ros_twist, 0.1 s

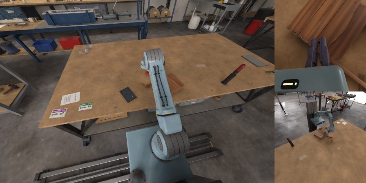R 586 -183 83, -44 -76 -48, -87 50 0, 6. Base. Camera 13 170 674, 60 -12 -79, -20 -98 0

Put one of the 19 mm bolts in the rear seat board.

twist: {linear: {x: 0.000, y: 0.000, z: 0.000}, angular: {x: 0.00, y: 0.00, z: 0.00}}
gripper: {position: 0.000}
cmd_vel: {linear: {x: 0.000, y: 0.000}, angular: {z: 0.00}}
